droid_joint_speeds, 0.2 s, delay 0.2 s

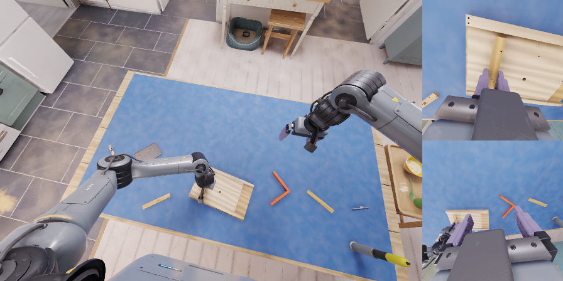R joints 91 44 -97 94 -84 0 140, 512 -264 350, 0 -1 -100, 0 -100 1, 94. L joints 38 21 -86 86 -66 -46 133, 300 58 43, -1 0 -100, -18 -98 0, 20. Torso joints 745. Base. Camera 215 12 932, 35 8 -93, 21 -98 0

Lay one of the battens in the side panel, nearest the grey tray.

[0.00, 0.00, 0.00, 0.00, 0.00, 0.00, 0.00, 0.00, -0.01, 0.00, -0.02, -0.05, 0.07, 0.01, -0.07, 1.00, 0.000, 0.000, 0.000, 0.00]
